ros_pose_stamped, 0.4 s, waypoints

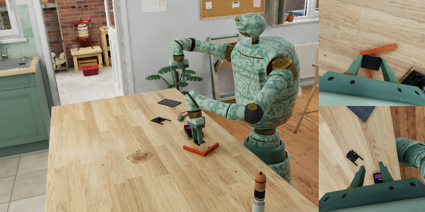R 445 -269 1011, 0 -1 -100, -100 9 0, 40. L 530 191 830, -3 17 -98, 2 -98 -17, 54. Base. Camera 1084 1467 1566, -26 -89 -37, -95 30 -6
right_pose: {position: {x: 0.4455, y: -0.2689, z: 1.0113}, orientation: {x: 0.674, y: -0.739, z: 0.004, w: 0.002}}
right_gripper: {position: 0.0401}
left_pose: {position: {x: 0.5299, y: 0.1908, z: 0.8297}, orientation: {x: -0.996, y: -0.012, z: 0.014, w: 0.087}}
left_gripper: {position: 0.0544}
base: {forward: 0.0000, left: 0.0000, turn_left: 0.000}

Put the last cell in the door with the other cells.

right_pose: {position: {x: 0.4453, y: -0.2683, z: 1.0110}, orientation: {x: 0.674, y: -0.739, z: 0.004, w: 0.002}}
left_pose: {position: {x: 0.5121, y: 0.1377, z: 0.8326}, orientation: {x: -0.968, y: 0.242, z: 0.024, w: 0.058}}
left_gripper: {position: 0.0446}
base: {forward: 0.0000, left: 0.0004, turn_left: 0.000}
